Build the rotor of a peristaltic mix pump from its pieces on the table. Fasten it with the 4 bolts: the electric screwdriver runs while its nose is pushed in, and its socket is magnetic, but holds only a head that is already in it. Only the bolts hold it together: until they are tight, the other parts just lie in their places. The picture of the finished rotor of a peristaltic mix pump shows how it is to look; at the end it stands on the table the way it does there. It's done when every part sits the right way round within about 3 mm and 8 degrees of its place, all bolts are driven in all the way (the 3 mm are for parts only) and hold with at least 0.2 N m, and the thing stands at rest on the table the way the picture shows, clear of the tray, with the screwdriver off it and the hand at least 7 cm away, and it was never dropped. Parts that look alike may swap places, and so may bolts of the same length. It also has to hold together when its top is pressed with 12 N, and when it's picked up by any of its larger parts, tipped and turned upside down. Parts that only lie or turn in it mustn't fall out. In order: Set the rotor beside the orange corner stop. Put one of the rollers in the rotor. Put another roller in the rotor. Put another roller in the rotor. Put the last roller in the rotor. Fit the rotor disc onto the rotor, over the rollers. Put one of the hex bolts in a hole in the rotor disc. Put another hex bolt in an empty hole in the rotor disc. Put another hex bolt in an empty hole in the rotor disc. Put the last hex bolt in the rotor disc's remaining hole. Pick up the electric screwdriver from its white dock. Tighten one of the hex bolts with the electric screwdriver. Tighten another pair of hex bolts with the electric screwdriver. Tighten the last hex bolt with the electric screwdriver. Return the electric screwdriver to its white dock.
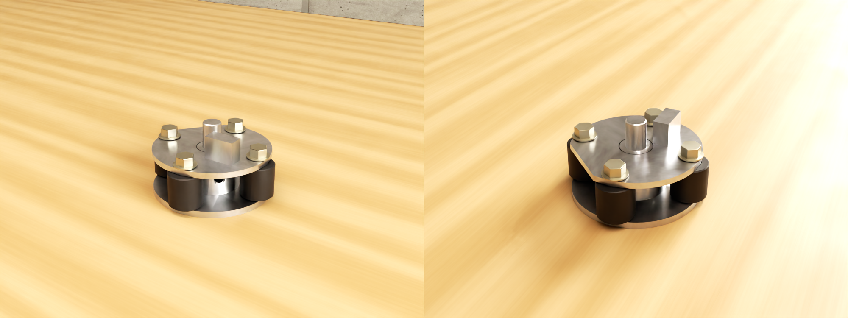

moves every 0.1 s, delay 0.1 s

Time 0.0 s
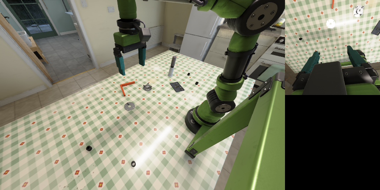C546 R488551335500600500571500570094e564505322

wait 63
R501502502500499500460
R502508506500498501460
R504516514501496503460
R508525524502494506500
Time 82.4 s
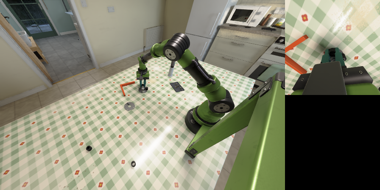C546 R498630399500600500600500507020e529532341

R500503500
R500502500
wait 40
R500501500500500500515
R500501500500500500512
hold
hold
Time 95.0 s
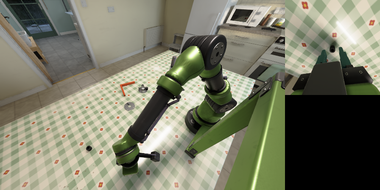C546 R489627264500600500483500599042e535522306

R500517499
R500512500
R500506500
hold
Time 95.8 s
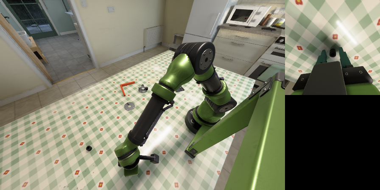C546 R489632264501600500483500599039e532526307

R499500500500500501461
hold
hold
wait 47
R501497500
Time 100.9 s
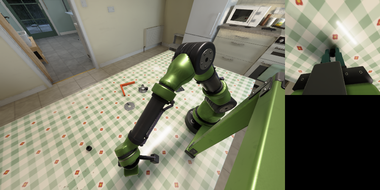C546 R489632264500600500483500599020e532526307

R501491500
R501486501
R501484505500498499500
R502484512499496499500
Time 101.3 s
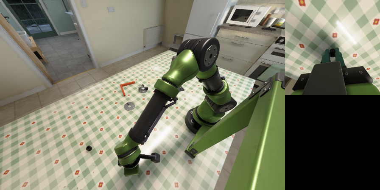C546 R490627265500600500482500598020e534523308

R503487523498492500500
R504489533497488500500
R504489543497485500500
R505489549497483501500
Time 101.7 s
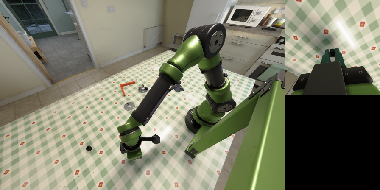C546 R491621279500600496466504594020e540517319

R506491550496482501500e519490534
R507492549496483500500
R506492549497483501500
R505493549497483501500
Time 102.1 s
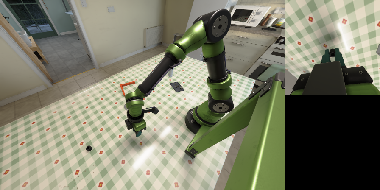C546 R493618300500599490443509582020e549513332

R504495549497483501500
R503495549496483502500
R504495550496482503500
R505496550496482503500
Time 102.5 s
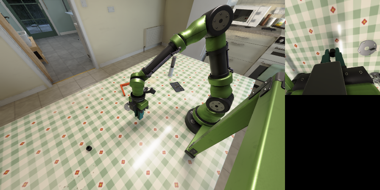C546 R494615322501599484424511564020e556513343

R505498550497483503500
R505499549497483503500
R506499548497483503500
R506500548496483503500
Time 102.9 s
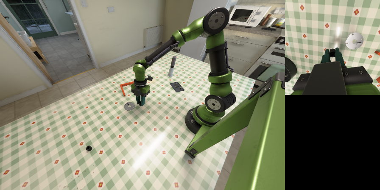C546 R496614343501598478410510542020e561516354

R505502549496483503500
R504503549497483504500e508519530
R505504548497483505500
R506504546496484504500
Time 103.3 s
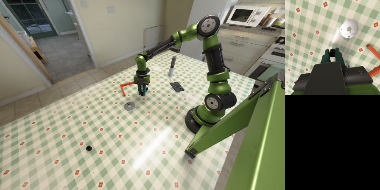C546 R498615365501596473402506517020e565524367

R504505543497485504500
R502506536497487504500
R502505528498490503500
R502506519499493502500
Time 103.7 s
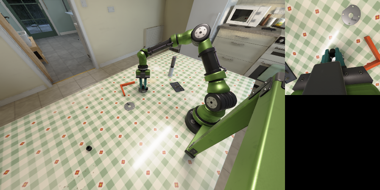C546 R499617381502595468400501497020e565532375

R502511510500496501500
R501514504500498501500
R500512501
R500508500
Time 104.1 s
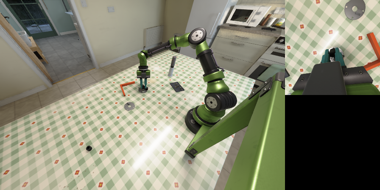C546 R499622384502595468400500493020e564535378

hold
hold
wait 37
R500501500
R499503501
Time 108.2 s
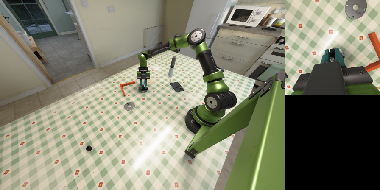C546 R499623383502595468400500493020e564535378

R498505501
R498505500
R499503499
R500502499
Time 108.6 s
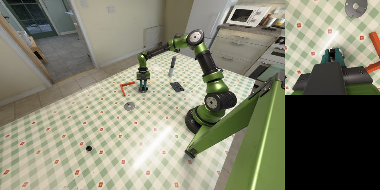C546 R499625383502595468400500493020e563537378

R500501499
R500501499
R499501498
hold
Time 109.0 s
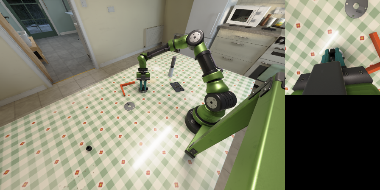C546 R499626383502595468400500493020e563537378

R500501498
R500501499505500500500
R500501499511500501500
R500501499514500501500
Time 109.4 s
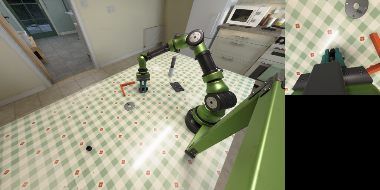C546 R498626382502596473400500493020e563534376

R501502499515500501500
R501502499515500500500
R501503499514500500500
R500504499508500500500
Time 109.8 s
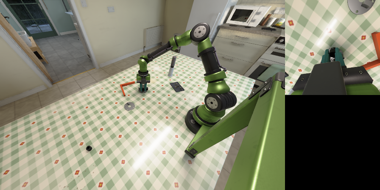C546 R499627382500600495400500493020e562527369

R499505499503500500500
R499506499
R500506500
R501505501
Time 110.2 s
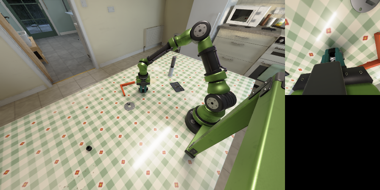C546 R499629382500600500400500493020e560527369

R500504501
R500504500
hold
hold
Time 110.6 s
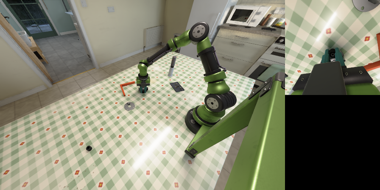C546 R499631382500600500400500493020e560528369

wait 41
R500500500500500500514
R500500500500500500512
hold
hold
R500499500
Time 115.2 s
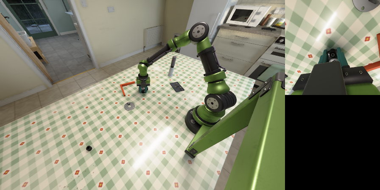C546 R499631382500600500400500493034e560528369

R500492500
R500484500
R499476500
R498473497500501500500
